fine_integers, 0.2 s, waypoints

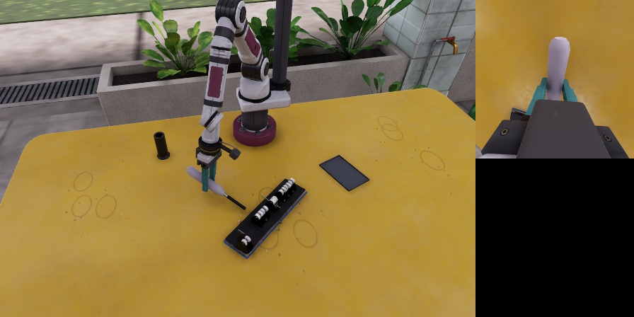R 291 -214 52, 7 -12 -99, -78 62 -13, 29. Camera 1053 -237 860, -73 11 -68, 18 98 -2
29098,-21418,5240,-13561,28131,-2150,2938

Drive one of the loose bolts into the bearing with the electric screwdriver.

29088,-21387,5301,-13552,28122,-2134,5
